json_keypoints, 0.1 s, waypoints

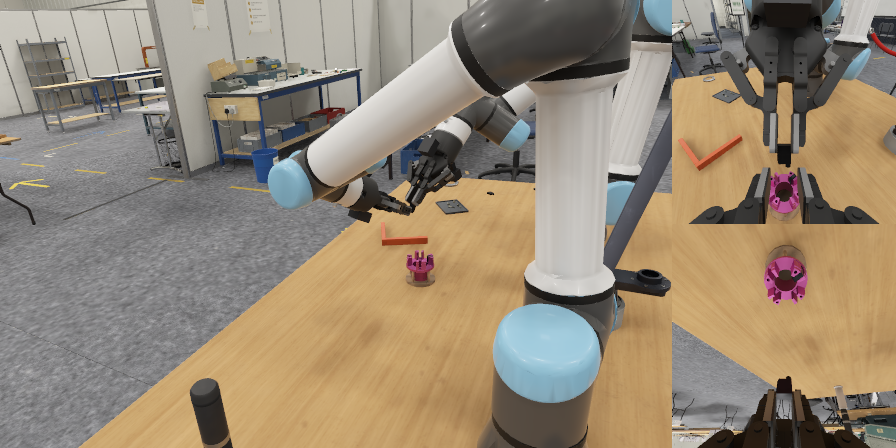R 384 -12 230, 30 61 -73, -90 43 -2, 14. L 409 41 214, -36 -78 -51, -91 42 0, 25. Camera 34 938 586, 48 -79 -38, -87 -49 -8
{"right": {"points": [348.0, -85.8, 317.1, 399.6, -19.4, 230.0, 369.2, -5.0, 229.4]}, "left": {"points": [452.5, 135.1, 274.3, 389.1, 50.2, 213.7, 429.6, 31.6, 213.7]}}

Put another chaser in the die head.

{"right": {"points": [344.8, -60.4, 297.7, 392.6, -9.4, 199.2, 369.2, 6.3, 200.0]}, "left": {"points": [451.2, 187.2, 295.0, 392.3, 113.1, 217.9, 432.7, 94.4, 217.9]}}
